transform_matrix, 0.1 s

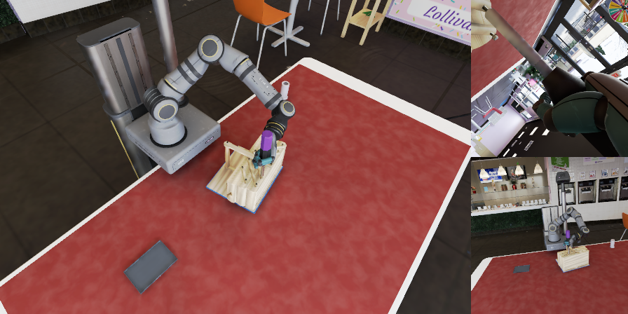R 459 27 263, -35 -93 -13, 94 -34 -10, 0, tips 31 55 86, 16 28 62, 5 27 61. Base. Camera 761 -390 946, -40 46 -79, 74 67 1
matrix: -0.045 0.937 -0.347 0.459 0.154 -0.336 -0.929 0.027 -0.987 -0.095 -0.129 0.263; gripper: 0.000; thumb: 0.031 0.055 0.086; index: 0.016 0.028 0.062; middle: 0.005 0.027 0.061
base: 0.000 0.000 0.000

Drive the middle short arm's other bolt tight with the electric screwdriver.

matrix: -0.049 0.937 -0.346 0.458 0.154 -0.335 -0.930 0.026 -0.987 -0.099 -0.127 0.260; thumb: 0.029 0.061 0.081; index: 0.018 0.036 0.043; middle: 0.005 0.037 0.046
